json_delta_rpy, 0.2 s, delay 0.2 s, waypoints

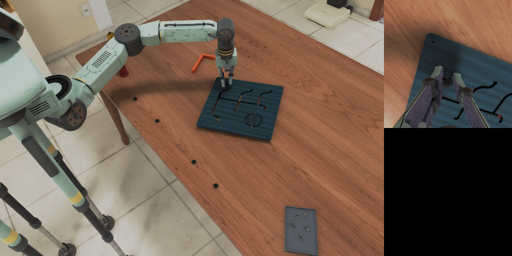R 859 -89 66, -2 0 -100, 82 -57 -1, 17. Base. Camera 198 -920 1014, 31 57 -76, 80 -59 -11

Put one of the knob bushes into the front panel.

{"arm": {"position": {"x": 6.3, "y": -1.1, "z": -13.0}, "rotation": {"roll": -0.2, "pitch": -0.4, "yaw": -0.1}, "grip": 0.00}, "base": {"forward": 0.4, "left": -0.4, "turn_left": 0.0}}
